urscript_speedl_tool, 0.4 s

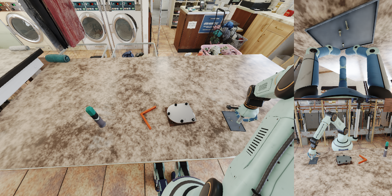R 627 605 290, 27 95 -13, 79 -14 60, 15, tips 0 -16 133, 13 8 133, -14 8 133. Base. Camera 639, 0 78 62, 100 0 0

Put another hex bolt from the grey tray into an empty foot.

speedl(in_tool([0.007, -0.004, 0.022, -0.02, 0.00, -0.04]), a=5)
rq_move(228)
set_thumb([0.000, 0.000, 0.000])
set_index([0.000, 0.000, 0.000])
set_middle([0.000, 0.000, 0.000])
set_base([0.000, 0.000, 0.000])
